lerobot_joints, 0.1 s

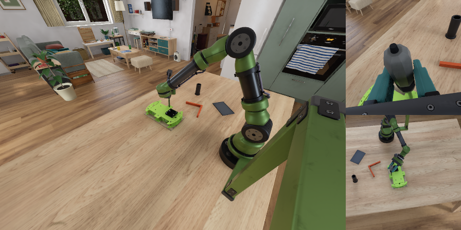R joints -2 27 20 109 -106 75 -75, 495 -20 180, 54 -68 -49, -78 -63 1, 36. Camera 37 439 553, 50 -54 -67, -73 -68 0
{"j1.pos": -2.1, "j2.pos": 26.6, "j3.pos": 20.4, "j4.pos": 109.0, "j5.pos": -106.4, "j6.pos": 75.1, "j7.pos": -75.2, "grip.pos": 38}

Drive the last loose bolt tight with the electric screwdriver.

{"j1.pos": -2.1, "j2.pos": 27.0, "j3.pos": 20.3, "j4.pos": 109.3, "j5.pos": -107.0, "j6.pos": 75.0, "j7.pos": -74.1, "grip.pos": 0}
